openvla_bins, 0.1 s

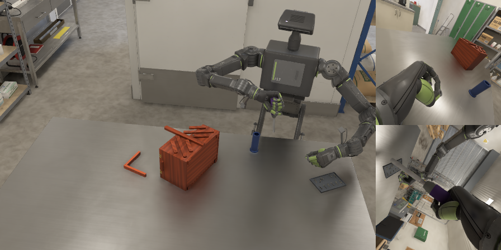R 426 -53 1724, 37 71 -60, 92 -20 34, 0, tips 35 63 103, 19 35 71, 6 34 70, -9 31 65, -21 38 55. L 574 151 1829, -69 8 72, 62 -45 64, 0, tips 16 -42 105, 20 -51 107, 6 -45 62, -10 -43 56, -22 -42 51. Base. Camera 2090, 1 -80 -60

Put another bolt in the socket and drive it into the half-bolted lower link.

119 120 131 128 127 130 0 128 128 128 128 128 128 128 128 128 128 128 128 128 128 128 131 130 124 119 139 119 0 128 128 128 128 128 128 128 128 128 128 128 128 128 128 128 128 128 128
